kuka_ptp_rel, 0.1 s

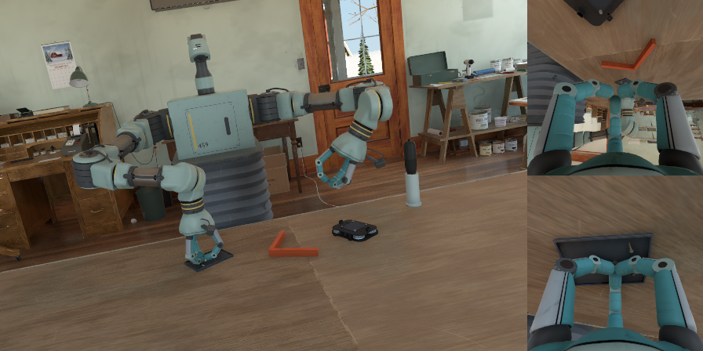R joints 82 25 -98 99 -128 96 -39, 480 -88 761, -1 0 -100, -8 -100 0, 2, tips 0 -10 131, 8 4 130, -7 4 130. L joints 90 56 -89 81 -86 101 8, 503 280 918, -14 -57 -81, 94 18 -30, 7, tips 0 12 133, 10 -5 132, -10 -6 133. Torso joints 282. Base. Camera 1581 8 1247, -97 9 -24, 13 98 -15

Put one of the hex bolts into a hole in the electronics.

R: PTP_REL {A1 0.64, A2 0.11, A3 0.18, A4 0.41, A5 0.38, A6 0.50, A7 -0.06}
R: GRIP(0.2)
L: GRIP(7.7)
